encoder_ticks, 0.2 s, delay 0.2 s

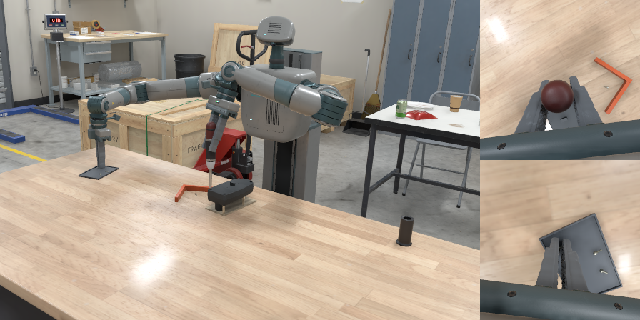R joints 66 68 -66 93 -99 92 -139, 575 -524 16, 0 0 -100, 31 95 0, 6. L joints 97 32 -77 111 -96 93 -122, 618 93 231, 33 -11 -94, -35 -94 -1, 33. Torso joints 581. Camera 1917 1129 730, -78 -54 -31, -58 81 3
2797,2821,1298,3106,924,3090,463,6,3151,2415,1176,3312,956,3111,662,33,581

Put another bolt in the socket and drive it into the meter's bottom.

2797,2820,1298,3104,924,3090,463,0,3147,2417,1174,3314,951,3109,662,15,581
